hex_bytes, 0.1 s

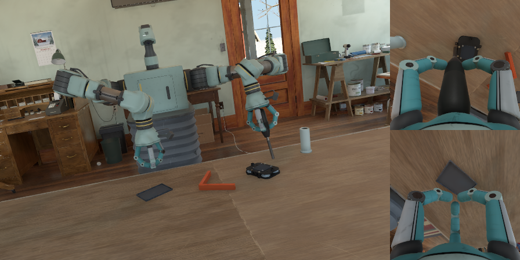R -217 386 1083, -1 100 0, -70 -1 -71, 12, tips 0 -14 133, 12 7 133, -12 7 133. L 218 334 1161, 16 97 -18, -30 -12 -95, 30, tips 0 23 132, 20 -12 133, -19 -10 132. Base. Camera 1247, -4 24 97, 99 15 0

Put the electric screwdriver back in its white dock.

800800800800800800EAB80080080080080080080080080085180E80085F765803E4D800800800800800800800800800800800800
